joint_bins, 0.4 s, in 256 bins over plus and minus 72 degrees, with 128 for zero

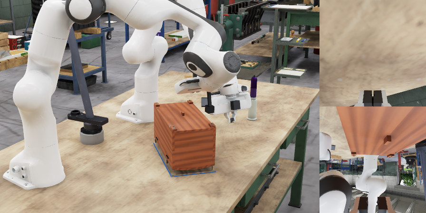R joints 29 19 -2 107 50 88 47, 464 29 281, -67 51 -54, -61 -80 0, 12. L joints 11 13 4 149 40 6 -59, 516 282 91, 20 -13 -97, 55 83 0, 2. Camera 1131 -1455 757, -46 83 -32, 88 48 -1

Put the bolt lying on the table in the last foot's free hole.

134 146 132 94 100 144 120 37 96 121 157 124 170 145 50 0
